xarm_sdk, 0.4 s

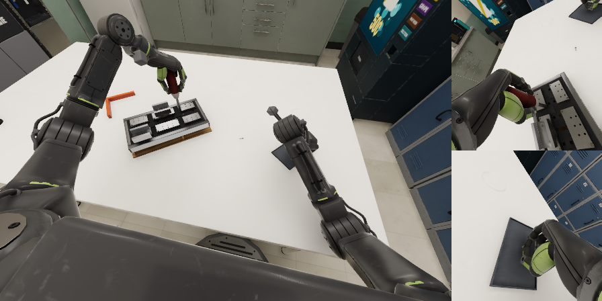R 505 -170 14, 3 -3 -100, 58 -82 5, 0, tips 18 40 105, 19 53 107, 6 45 63, -10 43 56, -22 41 51. L 573 301 172, 0 2 -100, -69 72 2, 25, tips 15 -22 124, 24 -60 126, 7 -63 125, -11 -44 56, -22 -42 51. Base. Head 12 56. Camera 91 15 554, 55 12 -83, 21 -98 0
right.set_servo_cartesian([505.0, -170.3, 14.2, 177.4, -0.2, 35.3])
right.set_gripper_position(0)
right.move_thumb(17.9, 40.4, 105.3)
right.move_index(19.4, 53.3, 106.9)
right.move_middle(6.5, 45.1, 63.1)
right.move_ring(-9.8, 43.1, 56.4)
right.move_little(-21.7, 41.5, 51.1)
left.set_servo_cartesian([573.1, 300.8, 172.2, 179.0, 0.8, -136.1])
left.set_gripper_position(219)
left.move_thumb(15.2, -21.6, 124.0)
left.move_index(24.1, -59.8, 125.7)
left.move_middle(7.0, -62.9, 125.0)
left.move_ring(-10.7, -43.8, 56.0)
left.move_little(-21.9, -41.9, 50.7)
base.move(0.0, 0.0, 0.0)
head.move(11.8, 55.6)

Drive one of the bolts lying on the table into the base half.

right.set_servo_cartesian([505.5, -169.6, 13.9, 177.4, -0.3, 35.5])
right.set_gripper_position(1)
right.move_thumb(18.4, 43.8, 103.6)
right.move_index(20.0, 49.4, 104.8)
right.move_ring(-9.9, 43.3, 56.2)
right.move_little(-21.2, 40.8, 51.7)
left.set_servo_cartesian([574.1, 300.9, 172.2, 178.7, 1.2, -136.1])
left.set_gripper_position(107)
left.move_thumb(15.2, -20.2, 124.0)
left.move_index(24.2, -60.8, 125.5)
left.move_middle(6.6, -63.9, 125.0)
left.move_ring(-10.3, -42.6, 56.1)
left.move_little(-21.5, -41.9, 50.7)
base.move(0.0, -0.1, 0.0)
